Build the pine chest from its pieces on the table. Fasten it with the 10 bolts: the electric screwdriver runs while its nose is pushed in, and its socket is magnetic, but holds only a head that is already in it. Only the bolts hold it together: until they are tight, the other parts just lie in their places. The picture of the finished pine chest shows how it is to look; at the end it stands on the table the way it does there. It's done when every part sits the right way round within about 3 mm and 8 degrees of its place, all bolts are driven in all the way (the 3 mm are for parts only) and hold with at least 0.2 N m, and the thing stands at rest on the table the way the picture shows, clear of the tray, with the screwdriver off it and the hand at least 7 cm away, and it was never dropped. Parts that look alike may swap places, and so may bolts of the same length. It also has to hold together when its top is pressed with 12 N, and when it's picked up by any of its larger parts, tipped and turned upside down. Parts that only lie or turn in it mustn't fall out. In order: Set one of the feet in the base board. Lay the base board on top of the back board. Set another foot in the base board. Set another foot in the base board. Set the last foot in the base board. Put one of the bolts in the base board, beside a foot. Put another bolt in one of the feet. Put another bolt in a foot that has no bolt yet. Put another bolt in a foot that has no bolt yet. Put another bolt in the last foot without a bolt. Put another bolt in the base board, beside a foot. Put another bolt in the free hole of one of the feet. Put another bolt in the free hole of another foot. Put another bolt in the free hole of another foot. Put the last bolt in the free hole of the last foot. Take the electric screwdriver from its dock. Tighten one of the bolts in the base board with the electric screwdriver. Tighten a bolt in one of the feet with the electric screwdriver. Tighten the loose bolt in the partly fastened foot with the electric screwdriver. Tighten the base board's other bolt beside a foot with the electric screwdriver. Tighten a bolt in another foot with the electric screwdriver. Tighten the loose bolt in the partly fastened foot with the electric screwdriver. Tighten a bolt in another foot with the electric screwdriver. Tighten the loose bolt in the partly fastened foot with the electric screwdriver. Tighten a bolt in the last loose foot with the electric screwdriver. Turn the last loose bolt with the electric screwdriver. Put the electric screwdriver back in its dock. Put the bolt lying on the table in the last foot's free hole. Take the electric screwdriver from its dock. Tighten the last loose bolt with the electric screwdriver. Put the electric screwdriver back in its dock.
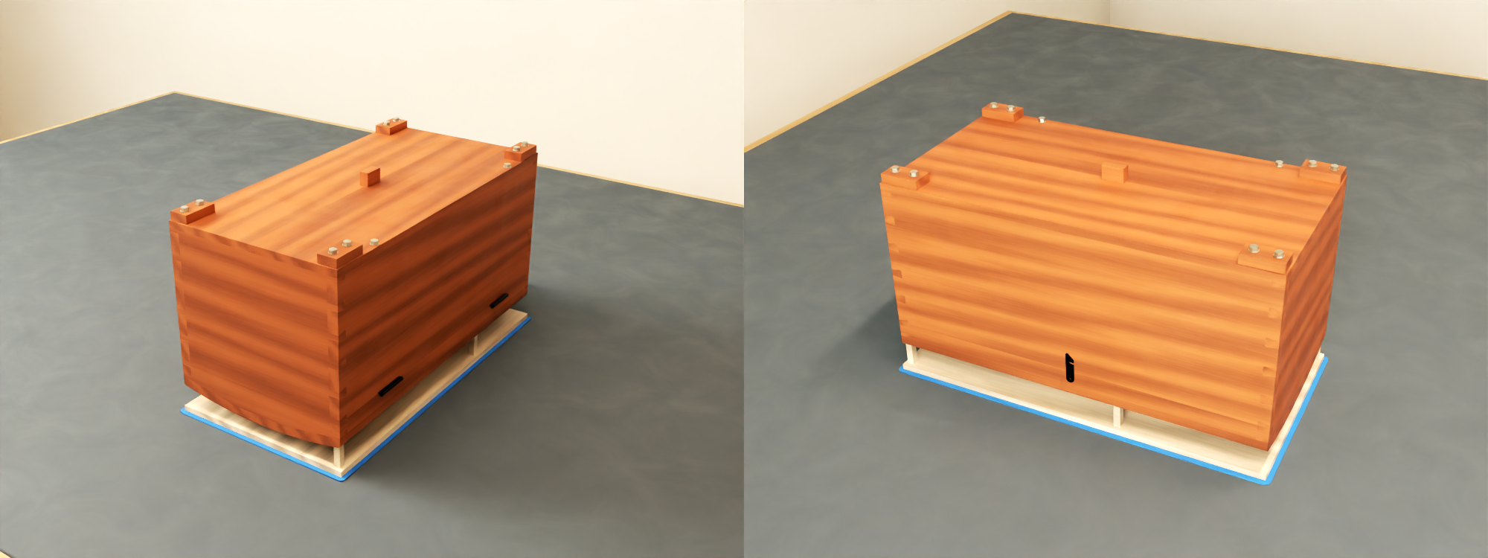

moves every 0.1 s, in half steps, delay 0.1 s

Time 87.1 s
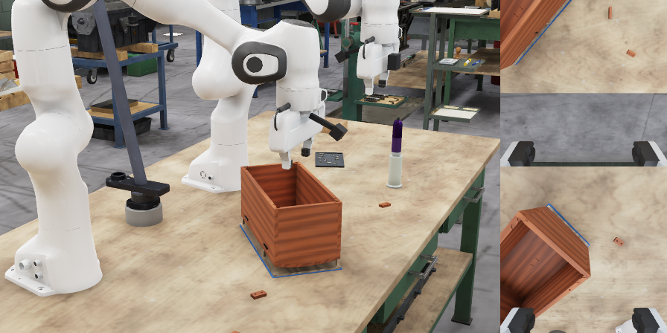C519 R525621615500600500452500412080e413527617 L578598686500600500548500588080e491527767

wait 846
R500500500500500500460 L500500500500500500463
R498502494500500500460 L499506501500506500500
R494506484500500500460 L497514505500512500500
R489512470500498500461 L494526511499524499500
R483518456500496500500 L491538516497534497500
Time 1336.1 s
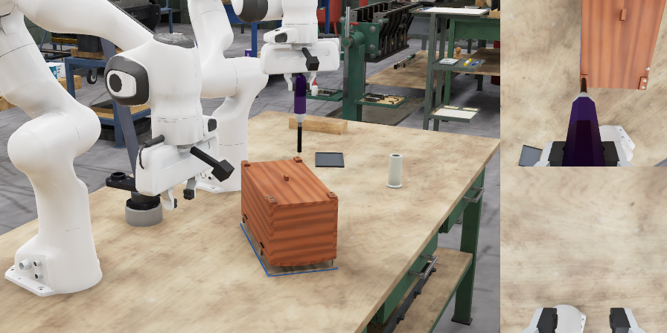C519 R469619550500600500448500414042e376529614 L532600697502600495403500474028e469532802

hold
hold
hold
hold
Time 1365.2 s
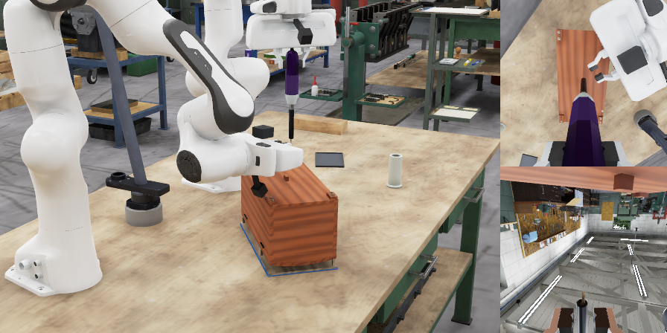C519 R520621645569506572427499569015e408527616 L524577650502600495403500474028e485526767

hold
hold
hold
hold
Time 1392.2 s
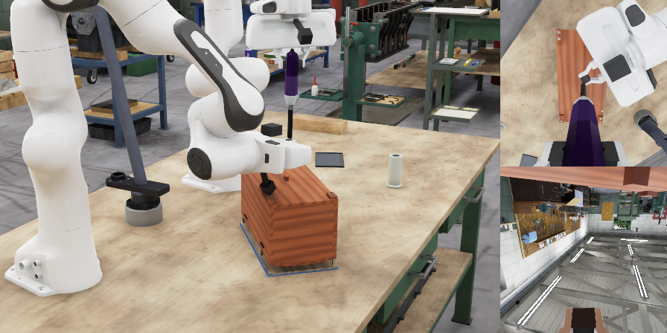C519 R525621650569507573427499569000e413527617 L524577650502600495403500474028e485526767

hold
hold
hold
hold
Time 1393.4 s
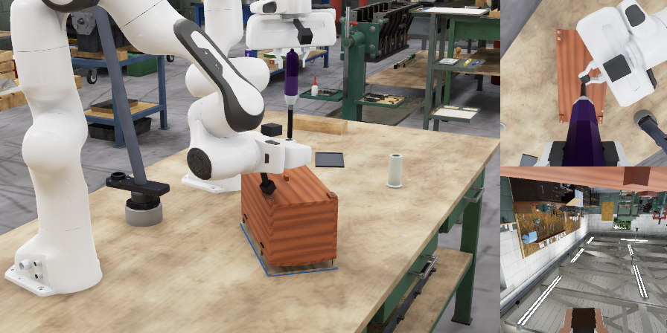C519 R525621650569507572427499569000e413527617 L524577650502600495403500474028e485526767

hold
hold
hold
hold
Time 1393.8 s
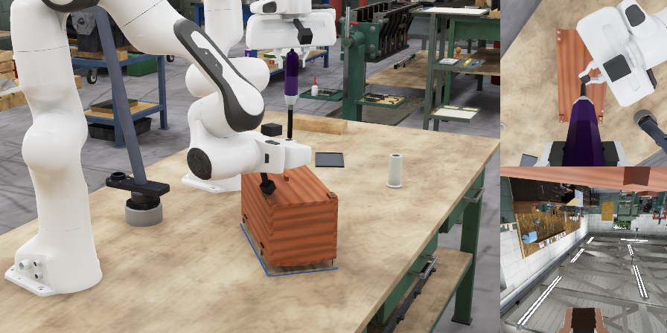C519 R525621650569507573427499569000e413527617 L524577650502600495403500474028e485526767

hold
hold
hold
hold
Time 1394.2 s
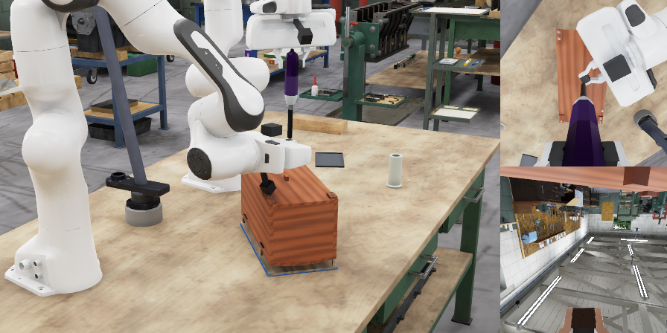C519 R525621650569507573427499569000e413527617 L524577650502600495403500474028e485526767

hold
hold
hold
hold
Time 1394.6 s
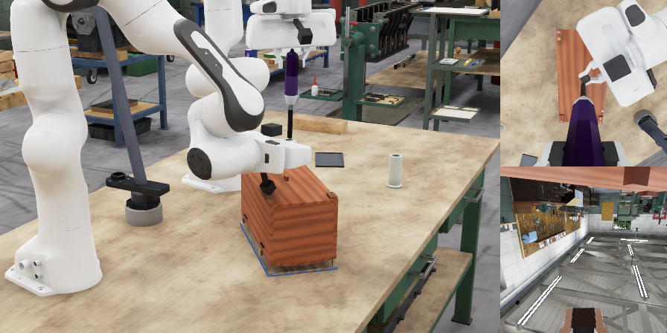C519 R525621650569507573427499569000e413527617 L524577650502600495403500474028e485526767

hold
hold
hold
hold
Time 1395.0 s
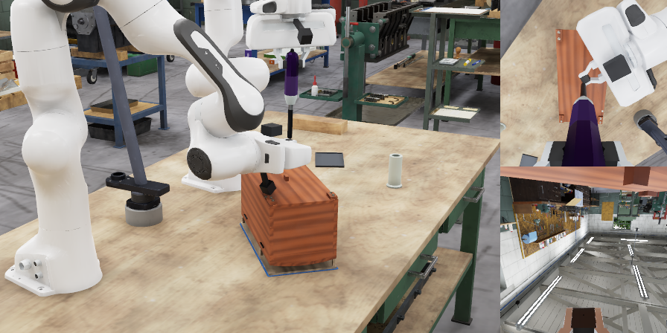C519 R525621650569507573427499569000e413527617 L524577650502600495403500474028e485526767

hold
hold
hold
hold
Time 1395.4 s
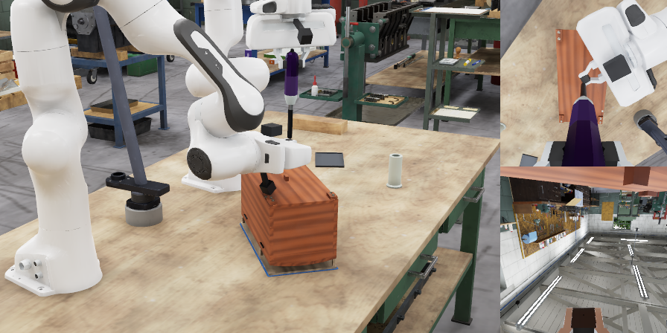C519 R525621650569507573427499569000e413527617 L524577650502600495403500474028e485526767

hold
hold
hold
hold
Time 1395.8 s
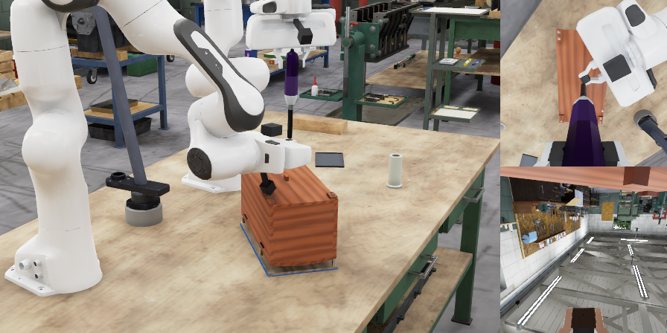C519 R525621650569507573427499569000e413527617 L524577650502600495403500474028e485526767

hold
hold
hold
hold
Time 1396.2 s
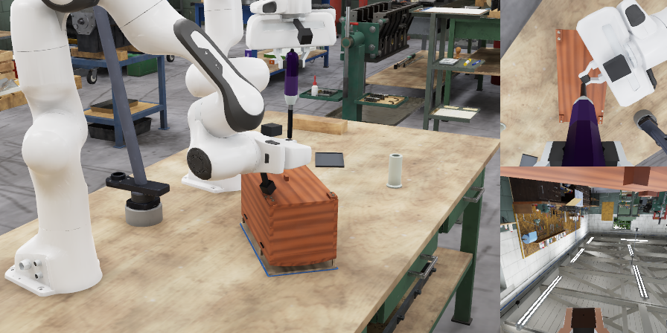C519 R525621650569507573427499569000e413527617 L524577650502600495403500474028e485526767

hold
hold
hold
R499500499
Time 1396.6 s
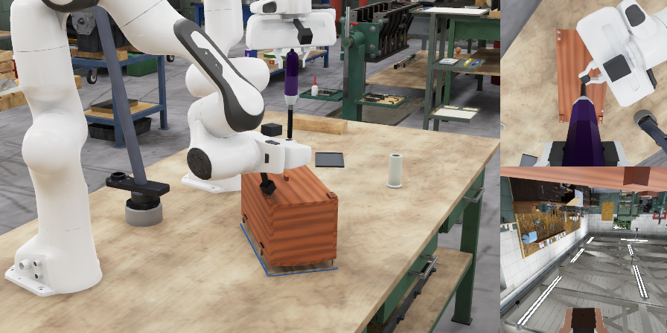C519 R525621650569507573427499569000e413527617 L524577650502600495403500474028e485526767

R496500496
R495500494
R492500491500500500514
R489500488500500500512
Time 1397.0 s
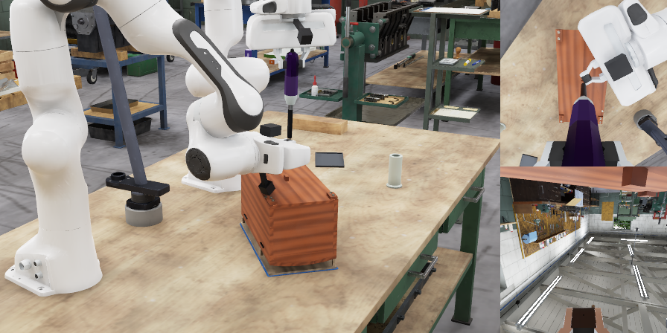C519 R524621649569506573427499569000e412527616 L524577650502600495403500474028e485526767

R488500487
R488500487
R491500490
R493500493
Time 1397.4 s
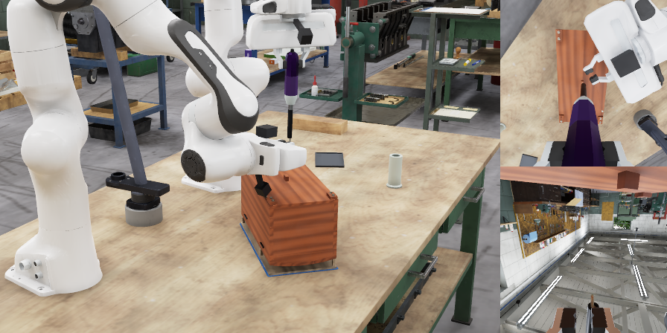C519 R521621647569506572427499569012e410527616 L524577650502600495403500474028e485526767

R495500497
hold
hold
hold
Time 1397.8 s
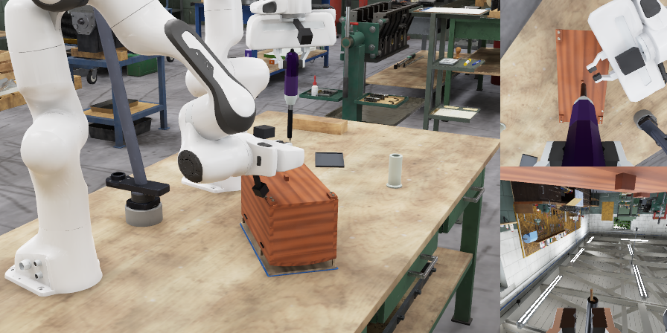C519 R520621646569506572427499569012e409527616 L524577650502600495403500474028e485526767

hold
hold
hold
hold
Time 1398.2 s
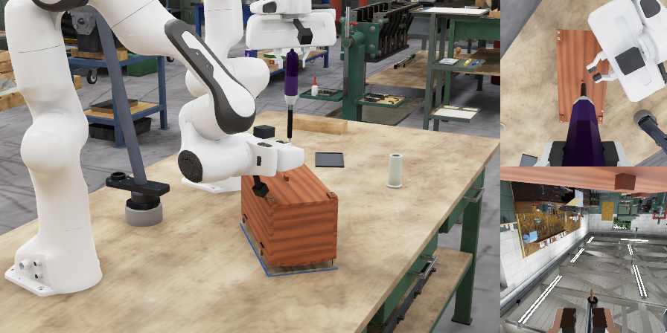C519 R520621646569506572427499569012e409527616 L524577649502600495403500474028e485526767

hold
hold
hold
hold
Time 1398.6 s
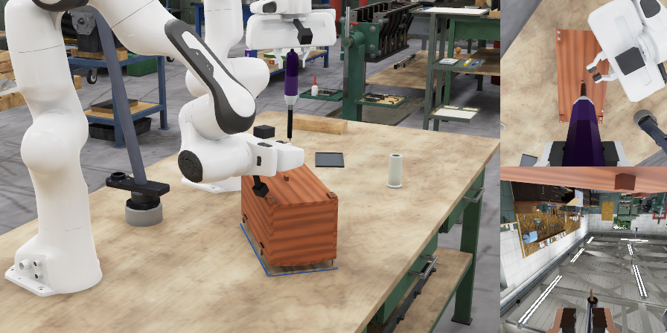C519 R520621646569506572427499569012e409527616 L524577650502600495403500474028e485526767

hold
hold
hold
hold
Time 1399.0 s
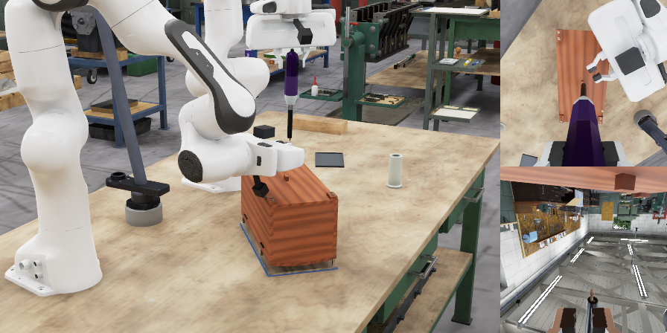C519 R520621646569506572427499569012e409527616 L524577650502600495403500474028e485526767

hold
hold
hold
hold
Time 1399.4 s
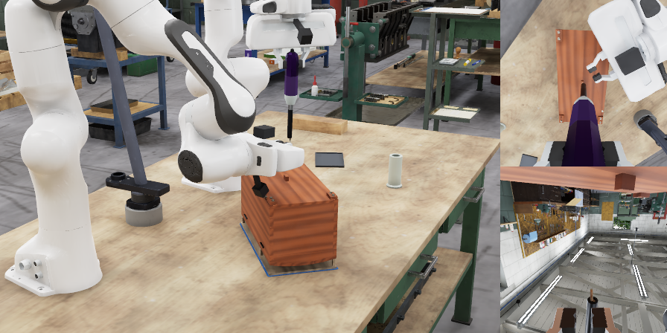C519 R520621646569506572427499569012e409527616 L524577650502600495403500474028e485526767

hold
hold
hold
hold
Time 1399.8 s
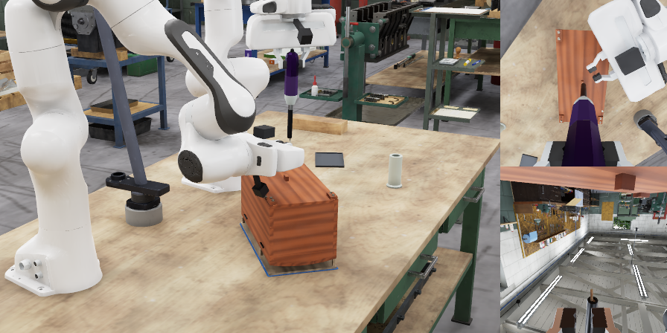C519 R520621646569506572427499569012e409527616 L524577650502600495403500474028e485526767

hold
hold
hold
hold
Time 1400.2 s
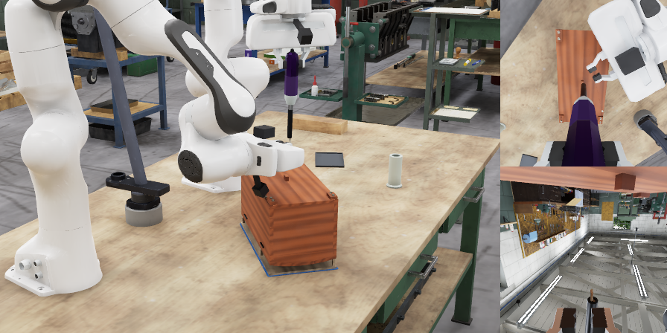C519 R520621646569506572427499569012e409527616 L524577650502600495403500474028e485526767

hold
hold
hold
hold
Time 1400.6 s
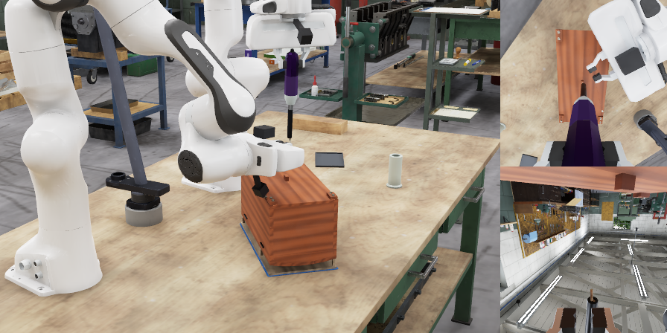C519 R520621646569506572427499569012e409527616 L524577650502600495403500474028e485526767

hold
hold
hold
hold
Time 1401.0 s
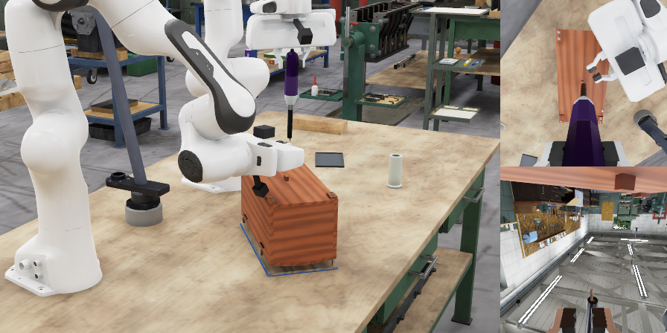C519 R520621646569506572427499569012e409527616 L524577650502600495403500474028e485526767

hold
hold
hold
hold
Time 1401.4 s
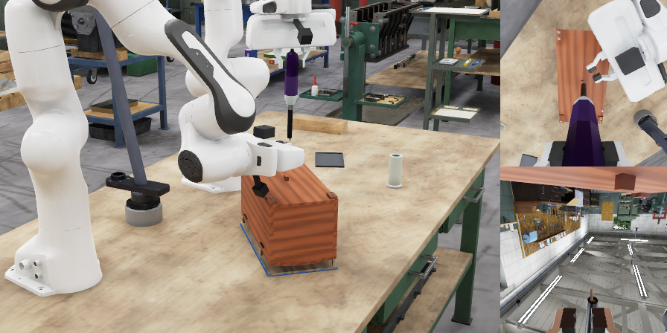C519 R520621646569506572427499569012e409527616 L524577650502600495403500474028e485526767

hold
hold
hold
hold
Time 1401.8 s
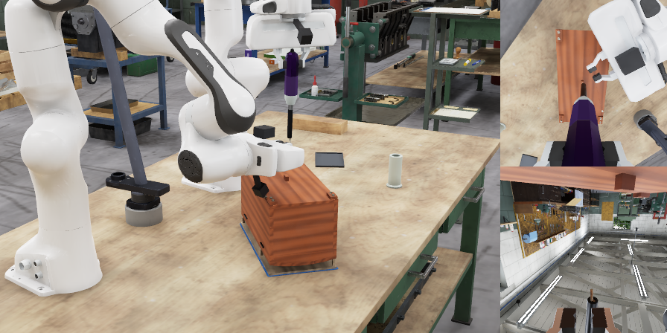C519 R520621646569506572427499569012e409527616 L524577650502600495403500474028e485526767

hold
hold
hold
hold
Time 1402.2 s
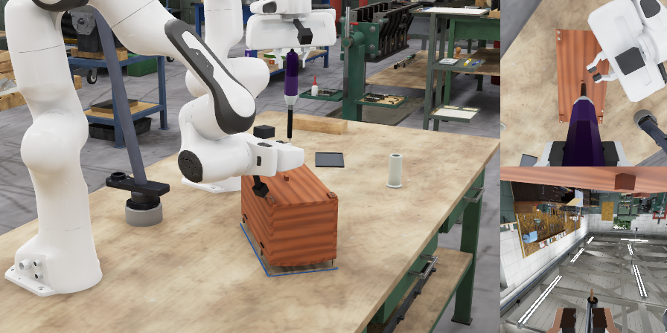C519 R520621646569506572427499569012e409527616 L524577650502600495403500474028e485526767

hold
hold
hold
hold
